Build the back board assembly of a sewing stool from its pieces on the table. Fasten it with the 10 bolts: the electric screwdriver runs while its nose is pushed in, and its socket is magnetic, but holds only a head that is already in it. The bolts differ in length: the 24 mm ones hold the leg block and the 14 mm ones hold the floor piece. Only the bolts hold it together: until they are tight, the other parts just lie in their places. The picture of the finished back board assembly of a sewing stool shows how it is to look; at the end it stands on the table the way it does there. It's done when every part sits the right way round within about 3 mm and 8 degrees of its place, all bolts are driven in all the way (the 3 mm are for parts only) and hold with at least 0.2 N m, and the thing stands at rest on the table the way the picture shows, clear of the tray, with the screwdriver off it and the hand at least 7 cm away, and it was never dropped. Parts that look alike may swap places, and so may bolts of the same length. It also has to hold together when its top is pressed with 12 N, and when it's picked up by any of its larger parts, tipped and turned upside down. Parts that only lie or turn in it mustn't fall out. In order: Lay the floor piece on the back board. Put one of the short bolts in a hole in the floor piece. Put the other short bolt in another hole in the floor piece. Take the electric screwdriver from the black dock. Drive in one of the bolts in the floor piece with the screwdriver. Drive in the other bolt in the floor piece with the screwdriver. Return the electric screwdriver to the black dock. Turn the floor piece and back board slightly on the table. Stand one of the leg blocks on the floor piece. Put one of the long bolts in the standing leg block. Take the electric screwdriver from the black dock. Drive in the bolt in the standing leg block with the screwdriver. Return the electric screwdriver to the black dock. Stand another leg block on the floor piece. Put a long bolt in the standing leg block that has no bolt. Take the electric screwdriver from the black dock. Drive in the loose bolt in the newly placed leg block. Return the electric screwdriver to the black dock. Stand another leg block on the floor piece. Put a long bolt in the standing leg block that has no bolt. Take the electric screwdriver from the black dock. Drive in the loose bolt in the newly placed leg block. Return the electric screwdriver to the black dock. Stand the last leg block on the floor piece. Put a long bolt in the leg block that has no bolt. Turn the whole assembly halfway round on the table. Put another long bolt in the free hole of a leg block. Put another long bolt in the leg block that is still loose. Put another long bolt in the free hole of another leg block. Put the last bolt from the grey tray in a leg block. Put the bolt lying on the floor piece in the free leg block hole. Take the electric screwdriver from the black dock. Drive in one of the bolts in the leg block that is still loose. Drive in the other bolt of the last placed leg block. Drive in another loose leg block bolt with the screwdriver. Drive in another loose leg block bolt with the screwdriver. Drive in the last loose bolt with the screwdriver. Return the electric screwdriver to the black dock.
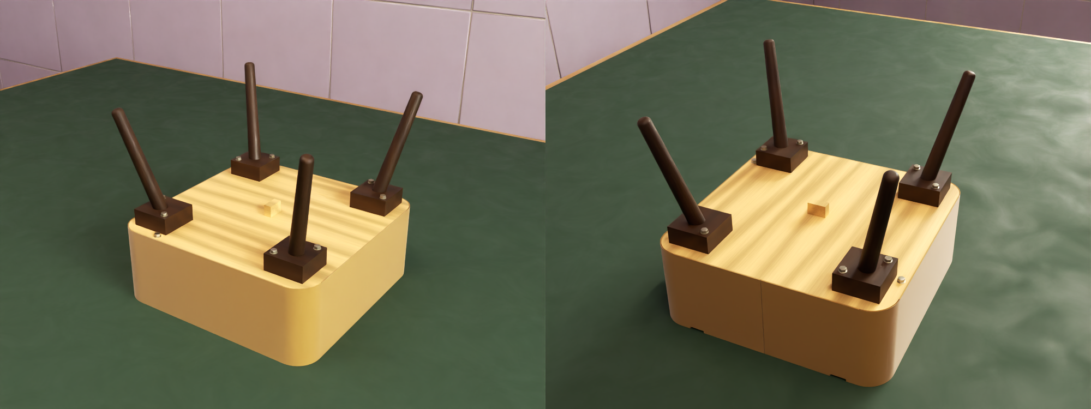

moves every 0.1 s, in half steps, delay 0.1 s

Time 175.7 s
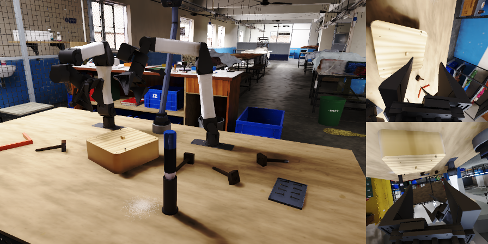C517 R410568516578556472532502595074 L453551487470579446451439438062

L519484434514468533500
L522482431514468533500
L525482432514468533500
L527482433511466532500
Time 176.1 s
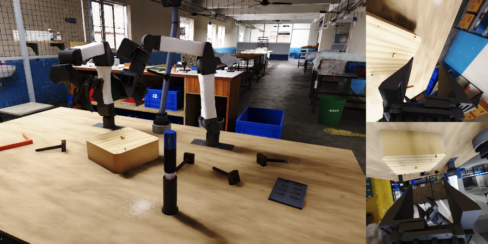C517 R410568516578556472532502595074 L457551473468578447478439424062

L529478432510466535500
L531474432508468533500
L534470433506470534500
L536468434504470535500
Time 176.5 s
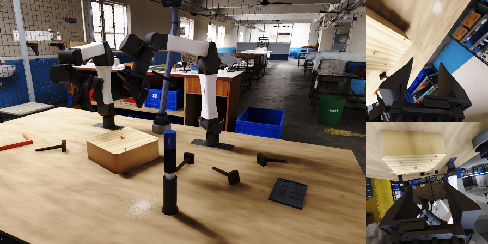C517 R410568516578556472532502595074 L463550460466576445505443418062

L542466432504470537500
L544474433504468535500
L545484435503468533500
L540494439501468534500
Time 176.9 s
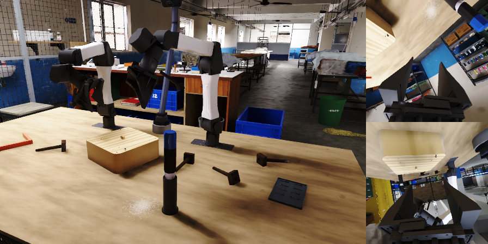C517 R410568516578556472532502595074 L471547447464571440532449420062

L539506442501470534500
L532518446501470534500
L528526448501468534500
L528532452501470534500
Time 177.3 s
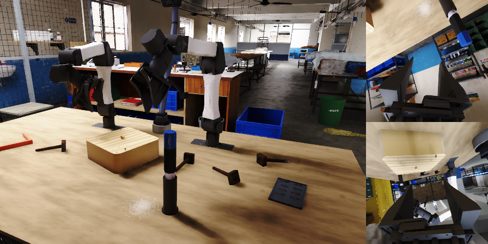C517 R410568516578556472532502595074 L476549438462565434553457427062

L531532455501472534500
L536530458499472534500
L538526459497470535500
L543526459496470536500
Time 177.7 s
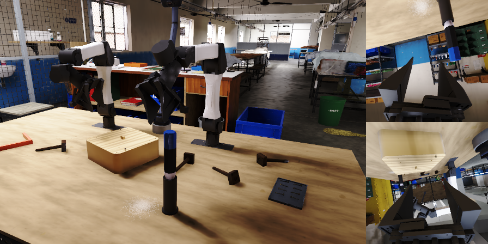C517 R410568516578556472532502595074 L482556429463558428573471439062

L548528462496472536500
L551530465496472536500
L551530469496472536500
L544532469498476530500
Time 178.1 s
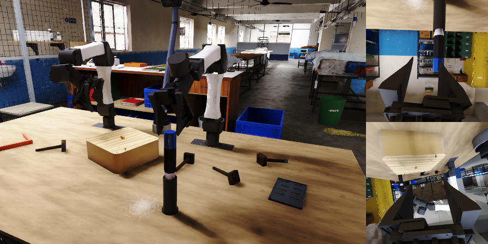C517 R410568516578556472532502595074 L491562421466549420588487455062

L535532466499482526500
L520520461496488518500
L506512458496492512500
L498514465
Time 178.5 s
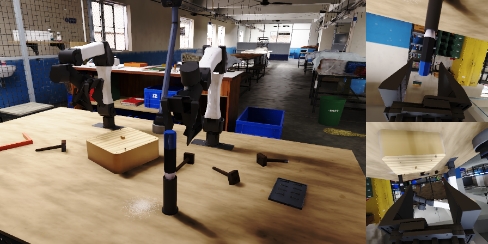C517 R410568516578556472532502595074 L496565415469541414594499465062

L495516474
hold
hold
hold
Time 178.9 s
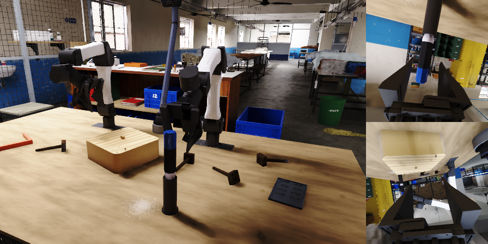C517 R410568516578556472532502595074 L496569412469543415594500466062

L496486489
hold
hold
hold
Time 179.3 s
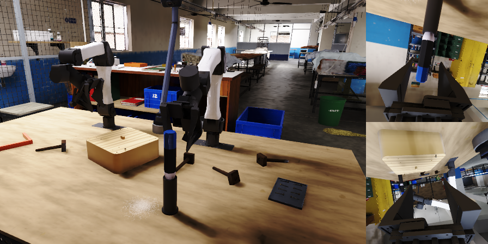C517 R410568516578556472532502595074 L496568412469542415594499466062

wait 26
L497494492498500505497
L492494490
L487494488499502503492
L483500483
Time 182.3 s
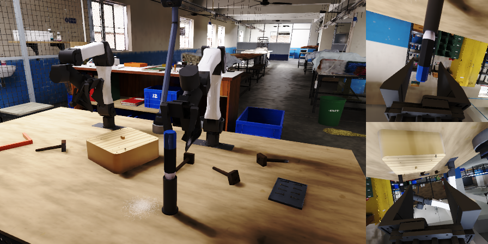C517 R410568516578556472532502595074 L495568411469541415594500466053

L479502476499502503496
L478506474
L477504472499504503500
L479500471
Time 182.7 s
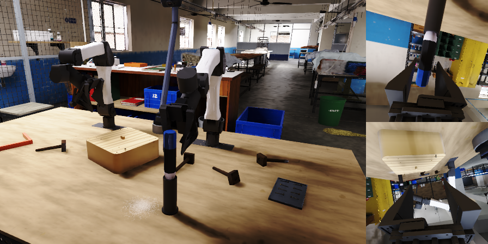C517 R410568516578556472532502595074 L493570407468542415594501465048

L482498473499502503497
L485498476
L486500479
L488500483
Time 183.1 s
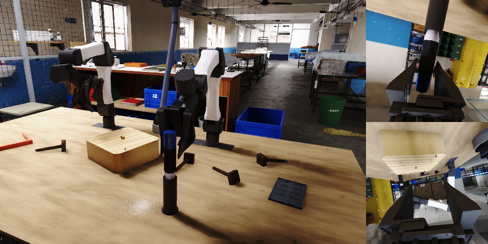C517 R410568516578556472532502595074 L491570403468542415594501465045

L489500487
hold
L491496493
hold
hold
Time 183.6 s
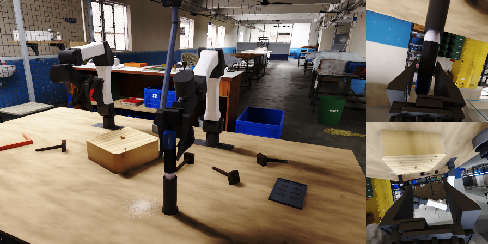C517 R410568516578556472532502595074 L491570402468542415594501465045

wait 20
L492496494499502503460
L492496494499502503460
L494498494498502501461
hold
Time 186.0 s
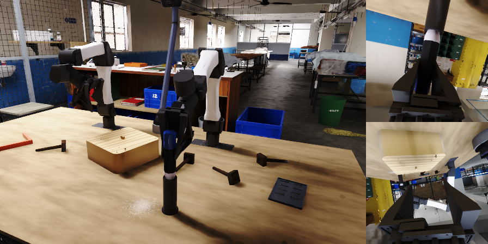C517 R410568516578556472532502595074 L491570402468542415594501465034

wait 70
R502496499500500500500 L492488494497502503500
R500502494503502503500 L491462493491502505500
R497510486507506508490 L488434489484502508500
R497518480514510514500 L486406486478502510500
R495524474519514519489 L488382483474500511500
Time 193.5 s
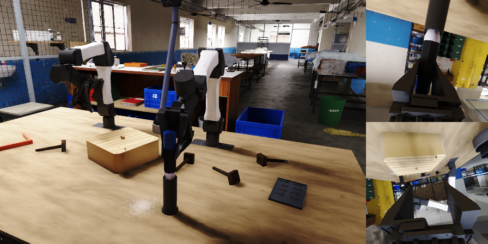C517 R411569515576559473535499594064 L491570402468541415594501465034

R492528471523520522500 L488364483
R490530465523524524489 L488354483
R492530460521528524500 L490344484
R495526457519530523489 L490342484
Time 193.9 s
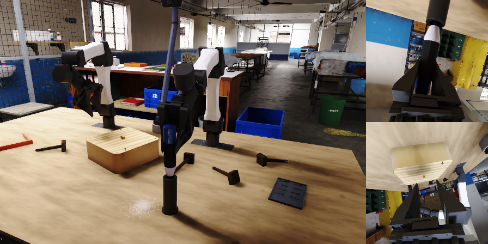C517 R409574511563573474547491588042 L491563402468543415594501465033

R499524454516534522500 L490348482474498511500
R500520453512536521490 L490354482
R504520452509538518500 L490356482
R508518451506538517490 L485360486
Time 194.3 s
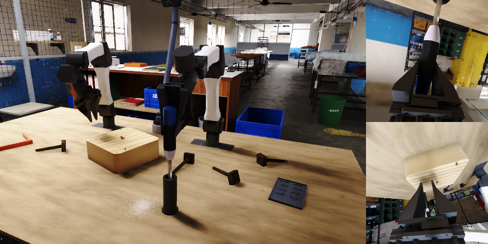C517 R409579504549582471564489576021 L491551402468542415594501466033

R512516449501538515500 L472366504476504511500
R517512445498540513495 L454376527478510510500
R521508446496542512500 L433402545480514509500
R525508445495544510495 L421420560482518510500
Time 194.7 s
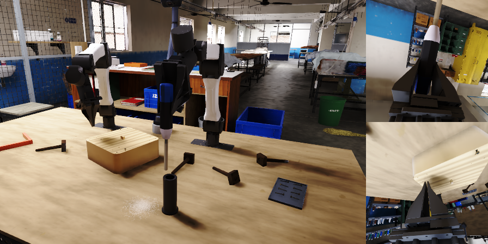C517 R411582497532587463582494557003 L487538404465540415593501463033

R527506444492544507500 L417416570479522514500
R527504444489542504500 L421406577477522514500
R530502447485540501500 L419404584477522514500
R533500448485538499500 L417408589478524516500
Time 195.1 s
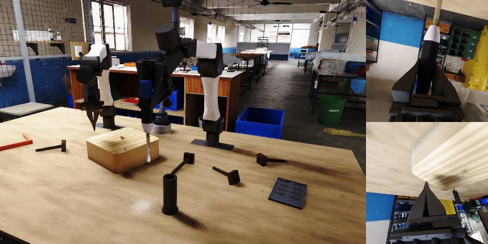C517 R415583488516587453595500533000 L473538416455542421587502451033

R537500449484540497500 L421418594481524517500
R539500448482540498500 L428424596483524517500
R538500451482538496500 L430424595481524517500
R535502454481532494500 L434428595481524519500
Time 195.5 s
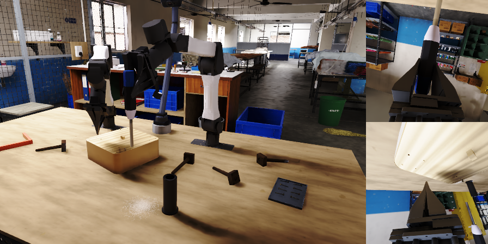C517 R421584479503582443600501507000 L458534433442541429578503438033

R528506458485524495500 L440440602482524521500
R518514466490516497500 L449452601482524521500
R504526475497508499500 L457462589482524521500
R496530482 L469466568482520521500
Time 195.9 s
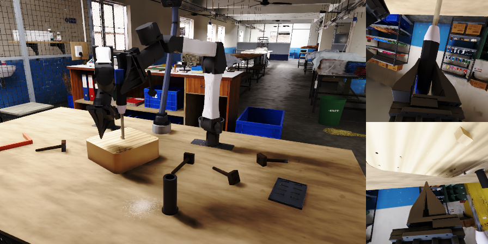C517 R426585473496577436600498491000 L448536453431541440566503425033

R498524488 L481464541482512521500
R495520493 L488458515482506521500
R495520498 L495452491
L497446480482500521500
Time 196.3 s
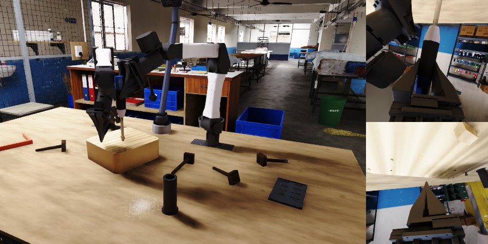C517 R426587471496576435599497490000 L445543463426541447559503420033

L499440479
L500434481
hold
L492430488
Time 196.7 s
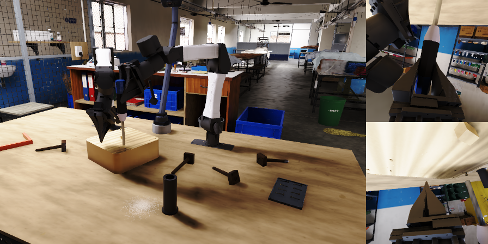C517 R426587470496576435599497490000 L446546461426541446560503420033

hold
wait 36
R494518502504500501500
hold
hold
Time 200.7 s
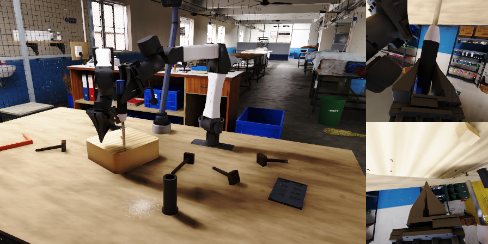C517 R426587470496576435599497490000 L446546461426541446560503420033

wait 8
L490430491483502523500
hold
L492434490
L493436492
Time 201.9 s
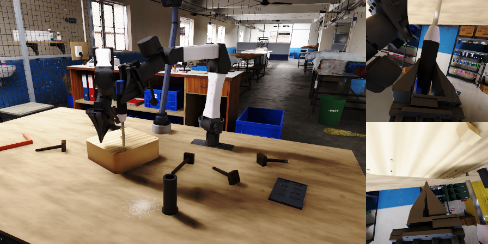C517 R426587470496576435599497490000 L446546461426541447560504420033

L493436492
L493436492480502522500
L494434489
L494436489
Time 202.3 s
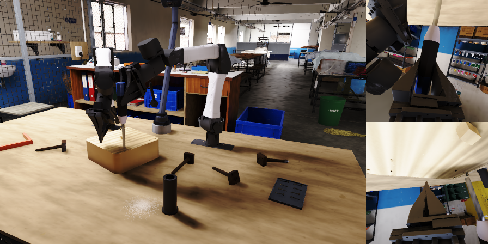C517 R426587470496576435599497490000 L446548461426541447559503420033

L492434490482500521500
L493436492
L493440492483500519500
L494446494485502518500
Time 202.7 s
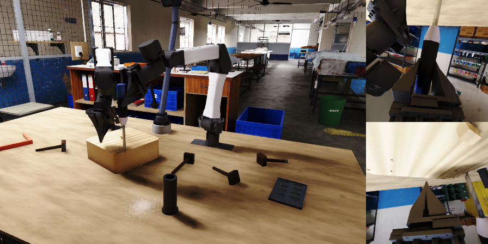C517 R426588470496576435599497490000 L447549461426541447559503420033

L495450493486500515500
L494452494488500515500
hold
L494452494
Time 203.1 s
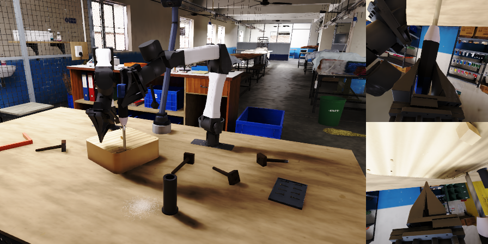C517 R426588470496576435599497490000 L447549461426540447559503419033

hold
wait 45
L495454493
L501468496491500510500
L509484501495500504500
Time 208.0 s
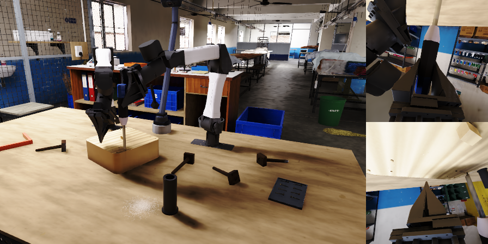C517 R426588471496576435599497490000 L447549461426540447559503420033

L506488506497502503500
L500486511499502504500
L492480507496502508500
L485470499495500510500
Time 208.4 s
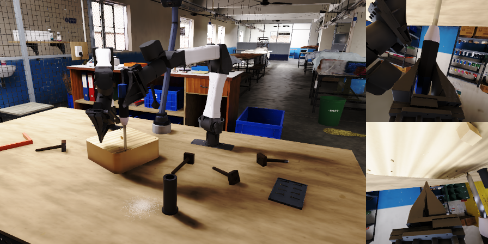C517 R426588471496576435599497490000 L447549461425541447559503419033

L487466492493500511500
L488466485491498512500
L493468481491498510500
L493470481
